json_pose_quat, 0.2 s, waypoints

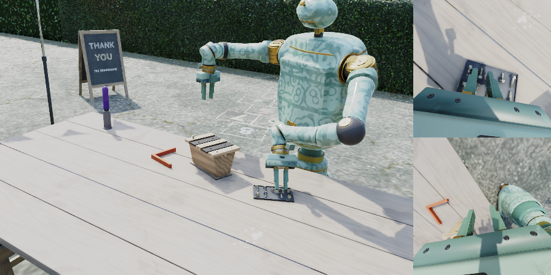R 418 -309 236, 0 0 -100, -99 -17 0, 34. L 410 259 40, 32 56 -76, 87 -50 0, 21. Base. Camera 1235 1123 692, -46 -80 -38, -87 48 4
{"right": {"position": [0.418, -0.309, 0.236], "rotation": [0.001, 0.766, -0.643, 0.001], "gripper": 0.034}, "left": {"position": [0.410, 0.259, 0.040], "rotation": [0.174, -0.812, -0.471, -0.297], "gripper": 0.021}, "base": [0.000, 0.000, 0.000]}

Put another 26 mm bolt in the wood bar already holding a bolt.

{"left": {"position": [0.409, 0.260, 0.036]}}
